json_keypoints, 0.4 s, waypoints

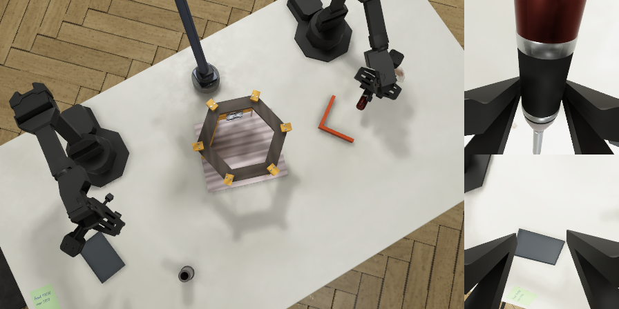R 310 -469 272, 2 0 -100, 87 50 1, 40. L 333 477 70, -14 21 -97, -87 -49 2, 30. Camera 515 -192 1414, -16 10 -98, 50 87 0
{"right": {"points": [307.9, -468.8, 391.5, 283.8, -484.2, 271.1, 336.2, -454.1, 271.9]}, "left": {"points": [349.2, 451.6, 186.4, 311.2, 464.5, 70.6, 354.5, 489.1, 69.8]}}

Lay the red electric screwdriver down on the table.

{"right": {"points": [309.9, -469.0, 391.4, 283.8, -484.3, 271.4, 336.2, -454.1, 271.4]}, "left": {"points": [354.3, 465.2, 143.2, 314.6, 485.3, 29.5, 353.8, 508.0, 28.8]}}
